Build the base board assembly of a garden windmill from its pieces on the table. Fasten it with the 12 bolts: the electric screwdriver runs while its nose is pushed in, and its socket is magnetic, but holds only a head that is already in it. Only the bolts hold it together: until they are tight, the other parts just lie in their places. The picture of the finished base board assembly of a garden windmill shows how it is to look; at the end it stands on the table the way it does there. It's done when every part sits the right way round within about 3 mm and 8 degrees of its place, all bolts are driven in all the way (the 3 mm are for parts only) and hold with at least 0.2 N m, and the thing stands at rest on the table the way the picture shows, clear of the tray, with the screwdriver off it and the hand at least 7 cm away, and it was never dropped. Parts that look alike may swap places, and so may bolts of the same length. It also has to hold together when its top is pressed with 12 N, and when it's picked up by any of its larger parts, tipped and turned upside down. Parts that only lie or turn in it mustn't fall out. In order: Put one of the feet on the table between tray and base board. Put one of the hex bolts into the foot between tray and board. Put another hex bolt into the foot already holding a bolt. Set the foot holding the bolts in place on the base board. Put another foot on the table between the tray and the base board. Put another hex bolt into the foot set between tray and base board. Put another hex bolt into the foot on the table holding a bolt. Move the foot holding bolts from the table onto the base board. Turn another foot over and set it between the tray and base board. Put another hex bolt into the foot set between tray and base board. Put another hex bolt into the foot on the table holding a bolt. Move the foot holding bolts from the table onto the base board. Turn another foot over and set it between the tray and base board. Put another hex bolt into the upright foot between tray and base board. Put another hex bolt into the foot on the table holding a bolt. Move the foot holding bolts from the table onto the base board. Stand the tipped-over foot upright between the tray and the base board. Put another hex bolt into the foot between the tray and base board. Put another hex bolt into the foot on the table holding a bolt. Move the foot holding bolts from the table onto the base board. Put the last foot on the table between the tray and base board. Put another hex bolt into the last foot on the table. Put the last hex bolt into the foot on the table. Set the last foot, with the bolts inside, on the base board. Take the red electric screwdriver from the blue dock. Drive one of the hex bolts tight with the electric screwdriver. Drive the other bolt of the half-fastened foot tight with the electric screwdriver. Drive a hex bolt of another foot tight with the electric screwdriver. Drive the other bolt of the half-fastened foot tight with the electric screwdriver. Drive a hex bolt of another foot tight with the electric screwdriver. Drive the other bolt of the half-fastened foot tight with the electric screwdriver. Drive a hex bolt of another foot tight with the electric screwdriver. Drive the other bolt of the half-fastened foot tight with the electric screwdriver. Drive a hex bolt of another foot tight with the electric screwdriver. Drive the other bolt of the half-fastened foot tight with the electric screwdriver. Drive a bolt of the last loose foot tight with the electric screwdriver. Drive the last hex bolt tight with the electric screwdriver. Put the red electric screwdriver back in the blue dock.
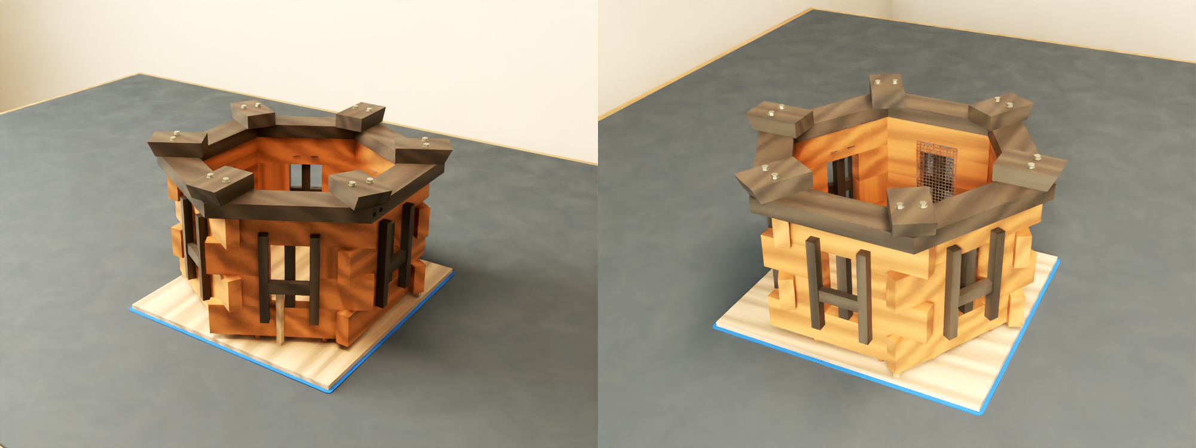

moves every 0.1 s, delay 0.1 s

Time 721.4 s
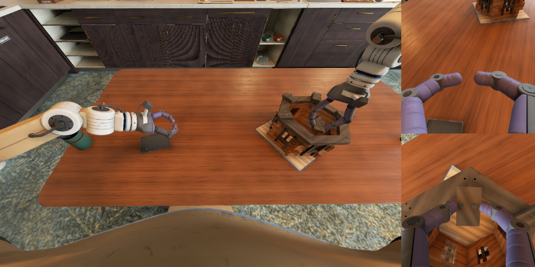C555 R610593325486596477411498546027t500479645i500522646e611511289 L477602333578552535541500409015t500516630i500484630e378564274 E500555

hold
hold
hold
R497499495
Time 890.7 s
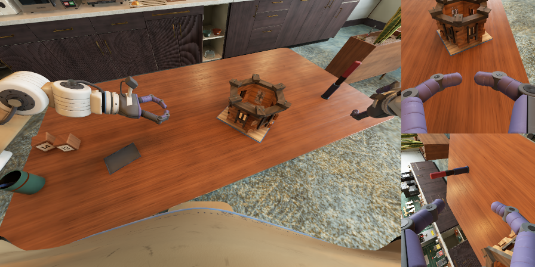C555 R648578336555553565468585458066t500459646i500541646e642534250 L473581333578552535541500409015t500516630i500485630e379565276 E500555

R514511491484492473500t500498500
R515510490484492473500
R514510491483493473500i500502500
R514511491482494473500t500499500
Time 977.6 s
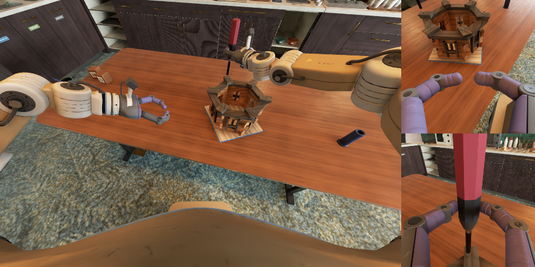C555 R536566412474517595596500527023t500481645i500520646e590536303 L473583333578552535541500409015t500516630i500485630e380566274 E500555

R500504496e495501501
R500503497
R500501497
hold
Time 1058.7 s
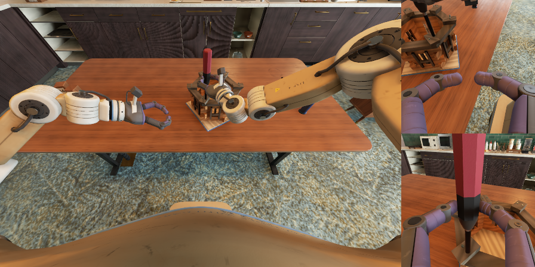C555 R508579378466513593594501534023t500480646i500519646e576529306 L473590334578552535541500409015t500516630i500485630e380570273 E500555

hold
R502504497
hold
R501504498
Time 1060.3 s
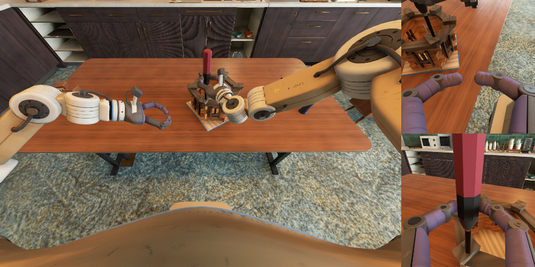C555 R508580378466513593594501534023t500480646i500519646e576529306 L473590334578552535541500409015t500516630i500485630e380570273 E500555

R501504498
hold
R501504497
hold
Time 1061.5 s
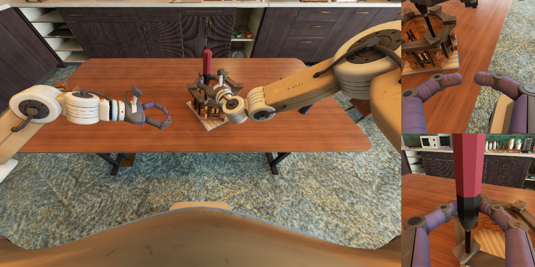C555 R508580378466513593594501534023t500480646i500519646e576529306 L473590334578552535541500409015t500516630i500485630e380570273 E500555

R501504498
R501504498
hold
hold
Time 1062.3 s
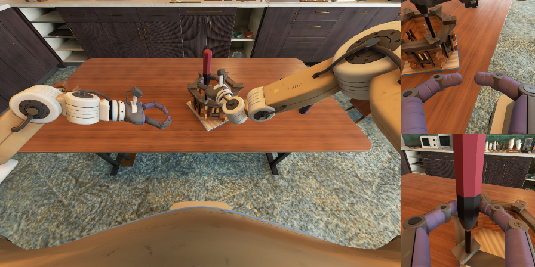C555 R508580378466513593594501534023t500480646i500519646e576529306 L473590334578552535541500409015t500516630i500485630e381570273 E500555

hold
hold
hold
Rt500522491i500458476
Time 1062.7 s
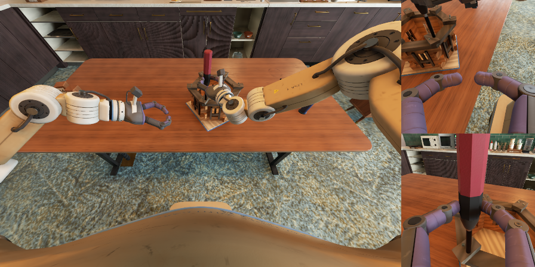C555 R508581378466513593594500535023t500482645i500521647e576529306 L473590334578552535541500409015t500516630i500485630e381570273 E500555

R502504498t500523490
Rt500525488i500461478
Rt500526488i500462479
hold
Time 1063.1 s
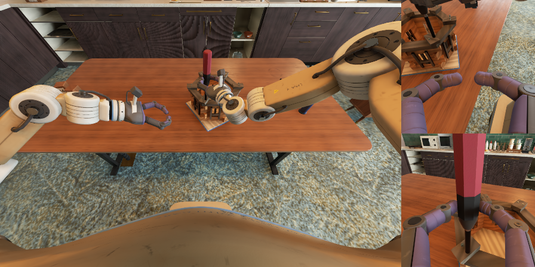C555 R508581378466513593594501534023t500480646i500519646e576529306 L473590334578552535541500409015t500516630i500485630e381570273 E500555

hold
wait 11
R502502498
R502497498
R501490498
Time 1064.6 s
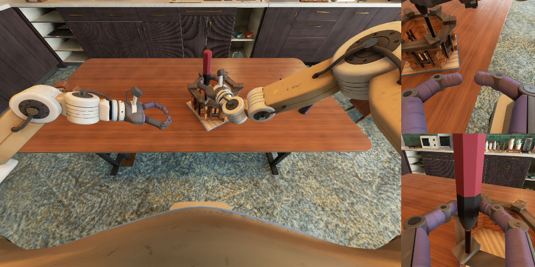C555 R509580378466513593594500534023t500480646i500519646e576529306 L473590334578552535541500409015t500516630i500485630e381570273 E500555

R501483498
R507477494500501500500
R518477485500505500500
R528480477500508500500
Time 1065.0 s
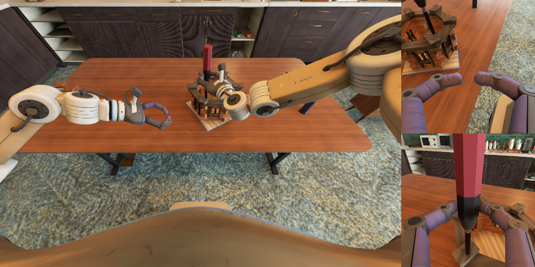C555 R510574376467514593594500533023t500480646i500519646e582524304 L473590333578552535541500409015t500516630i500485630e380569272 E500555

R534483473500510500500
R539488480501512500500
R541496497501515500500
R538503513501515500500
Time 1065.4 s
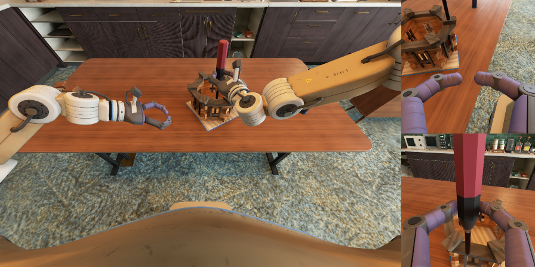C555 R524569368481513597598500519023t500480646i500519646e592524303 L473590333578552535541500409015t500516630i500485630e380570273 E500555

R530509524500513500500
R519509526500509501500
R511507518500506501500
R507503510501503500500
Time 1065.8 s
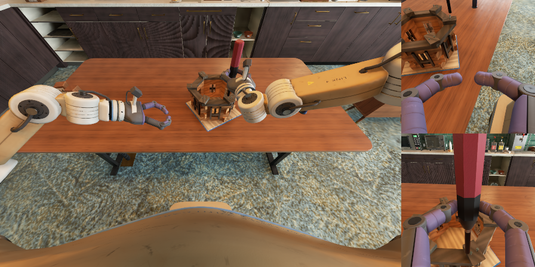C555 R535572378498514599600500502023t500480646i500519646e594532303 L473590333578552535541500409015t500516630i500485630e380570272 E500555

hold
hold
hold
hold
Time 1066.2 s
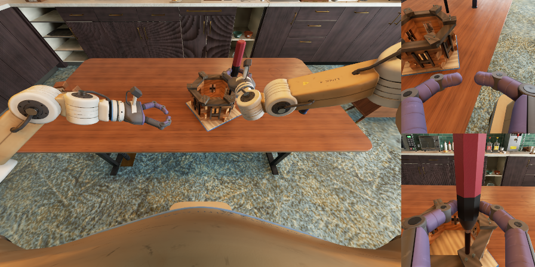C555 R537573379499513599600500501023t500480646i500519646e593531303 L473590333578552535541500409015t500516630i500485630e380570272 E500555

hold
hold
hold
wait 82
R501500497
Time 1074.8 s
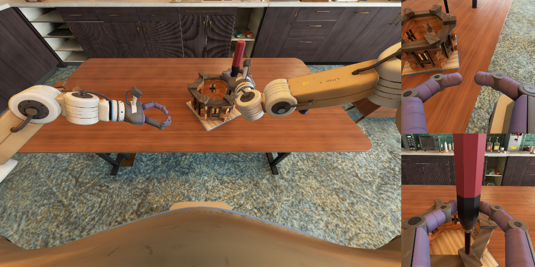C555 R537573379499513599600500501023t500480646i500519646e593532303 L473590333578552535541500409015t500516630i500485630e380570272 E500555

R500503495
R500505495
R500505496500501500500
R501503497
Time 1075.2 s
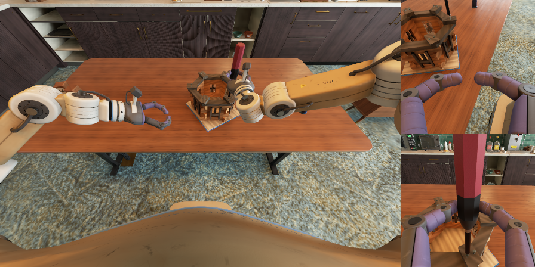C555 R536576378500513599600500500023t500480646i500519646e592532303 L473590333578552535541500409015t500516630i500485630e380570272 E500555

hold
Ri500463480
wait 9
R500498499
hold
hold
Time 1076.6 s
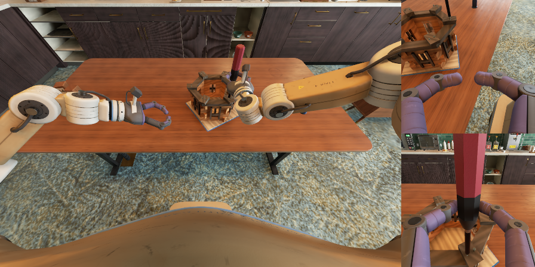C555 R536576378500513599600500500023t500480646i500519646e591532303 L473590333578552535541500409015t500516630i500485630e380570272 E500555

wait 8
R500499498
hold
R500500498
R501500499
hold
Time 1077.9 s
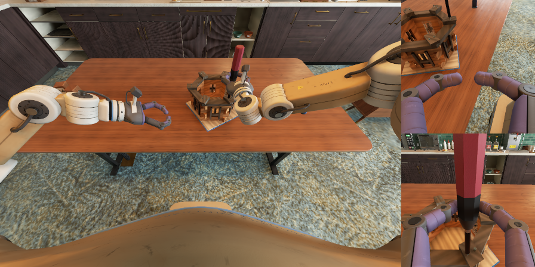C555 R536577378500513599600500500023t500480646i500519646e591532304 L473590333578552535541500409015t500516630i500485630e380570272 E500555

R501499499
hold
hold
hold
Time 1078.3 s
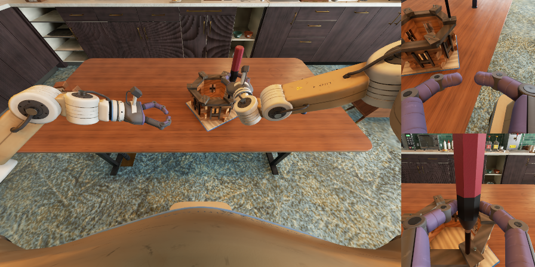C555 R536577378500513599600500500023t500480646i500520646e591532304 L473590333578552535541500409015t500516630i500485630e380570272 E500555

hold
hold
Re493492501
R501499499
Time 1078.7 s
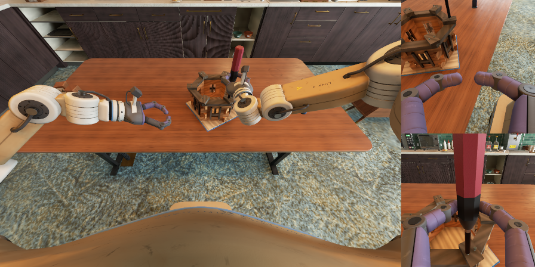C555 R536577378500513599600500500023t500480646i500519646e590531304 L473590333578552535541500409015t500516630i500485630e380569272 E500555

R501501499
R502504498
R502504498
R502504499
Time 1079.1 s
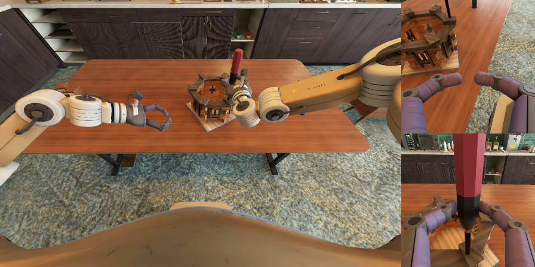C555 R536580378500513599600500500023t500480646i500519646e588532304 L473592334578552535541500409015t500516630i500485630e381571272 E500555

hold
hold
R501502498
hold
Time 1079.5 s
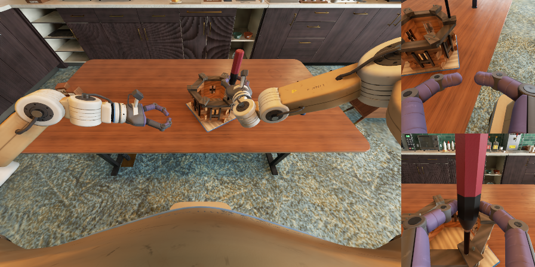C555 R536581379500513599600501500023t500480646i500519646e588532305 L473592334578552535541500409015t500516630i500485630e381571272 E500555

hold
hold
Re494495501
R501502498
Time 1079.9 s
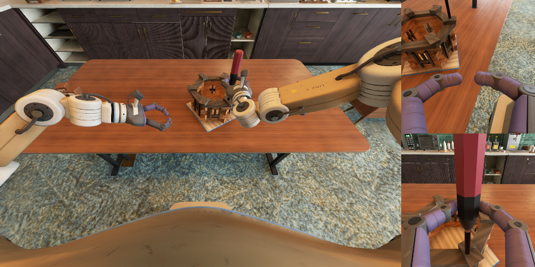C555 R536581379500513599600500500023t500480646i500519646e587532305 L473592334578552535541500409015t500516630i500485630e381570272 E500555

R501503498
hold
R501503498
R501503498
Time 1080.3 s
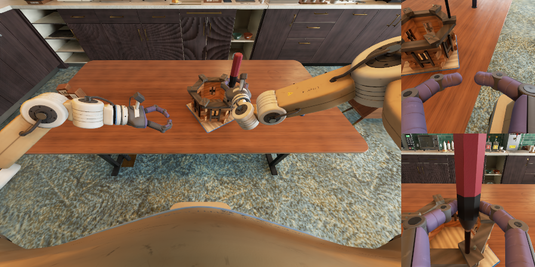C555 R536583379500512599600500500023t500480646i500520646e586533305 L473594334578552535541500409015t500516630i500485630e381572271 E500555

R501504498
hold
hold
hold
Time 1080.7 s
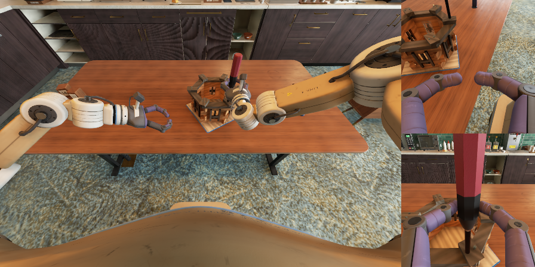C555 R536584379500512599600500500023t500480646i500520646e586533305 L473594334578552535541500409015t500516630i500485630e381572271 E500555

R501503498
R501504498
hold
hold
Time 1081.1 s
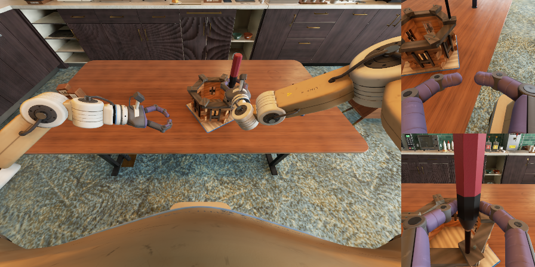C555 R536584379500512599600500500023t500480646i500520646e586533305 L473594334578552535541500409015t500516630i500485630e381572272 E500555

hold
hold
hold
hold
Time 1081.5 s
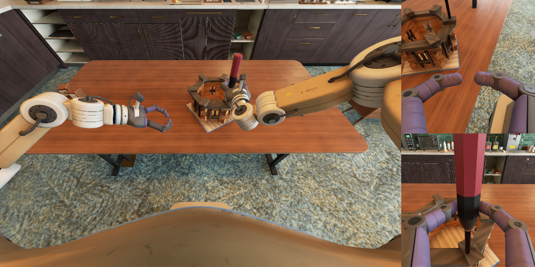C555 R536584379500512599600500500023t500480646i500520646e586533305 L473594334578552535541500409015t500516630i500485630e381572272 E500555

hold
hold
hold
R501503498
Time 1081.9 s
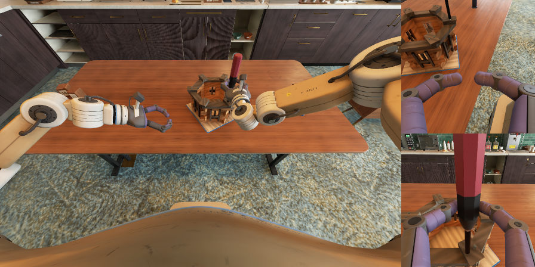C555 R536584379500512599600500500023t500480646i500520646e586533305 L473594334578552535541500409015t500516630i500485630e381572271 E500555

hold
R501504498
hold
hold
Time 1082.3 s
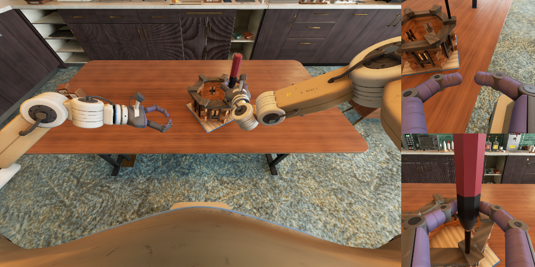C555 R536584379500512599600500500023t500480646i500520646e585533305 L473594334578552535541500409015t500516630i500485630e381572272 E500555

hold
hold
R501503498
hold
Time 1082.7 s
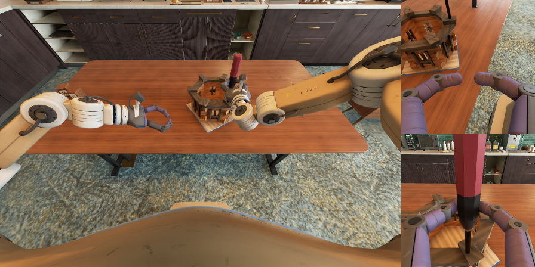C555 R536584379500512599600500500023t500480646i500520646e585533305 L473594334578552535541500409015t500516630i500485630e381572272 E500555

R501503498
hold
R501504498
hold
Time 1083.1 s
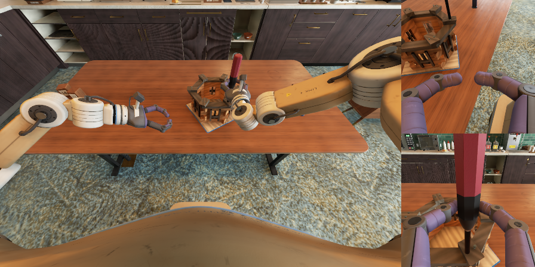C555 R536584379500512599600500500023t500480646i500519646e585533305 L473594334578552535541500409015t500516630i500485630e381572272 E500555

hold
hold
hold
hold
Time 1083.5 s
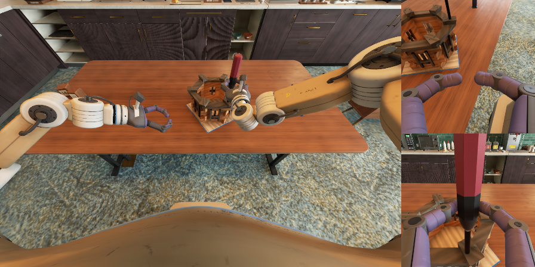C555 R536585379500512599600500500023t500480646i500519646e585533305 L473594334578552535541500409015t500516630i500485630e381572272 E500555

hold
hold
hold
hold
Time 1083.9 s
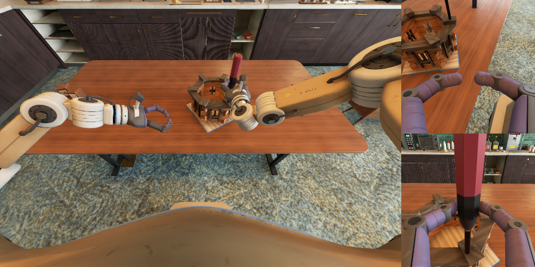C555 R536585379500512599600500500023t500480646i500519646e585533305 L473594334578552535541500409015t500516630i500485630e381572272 E500555

R501504498
hold
hold
hold
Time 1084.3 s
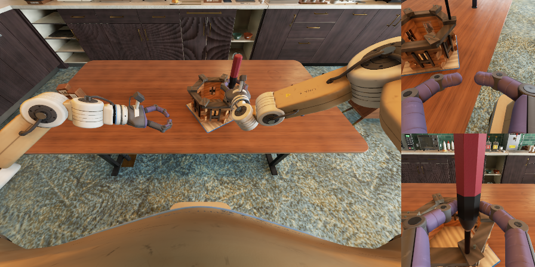C555 R537585379500512599600500500023t500480646i500519646e585533305 L473594334578552535541500409015t500516630i500485630e381572272 E500555

hold
hold
hold
hold
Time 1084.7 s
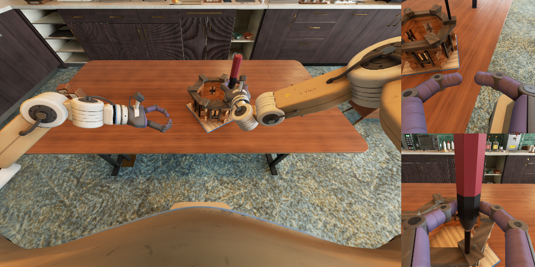C555 R536585379500512599600500500023t500480646i500519646e585533305 L473594334578552535541500409015t500516630i500485630e381572272 E500555

hold
R501504498
hold
hold
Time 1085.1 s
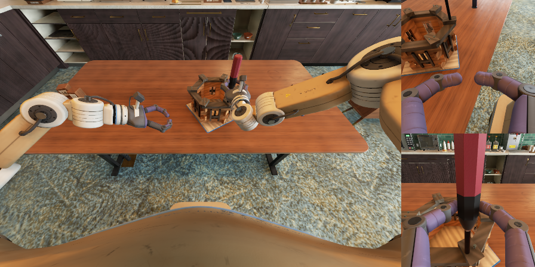C555 R537585379500512599600500500023t500480646i500519646e585533305 L473594334578552535541500409015t500516630i500485630e381572272 E500555

hold
hold
Rt500523490i500459477
Rt500521491i500458476
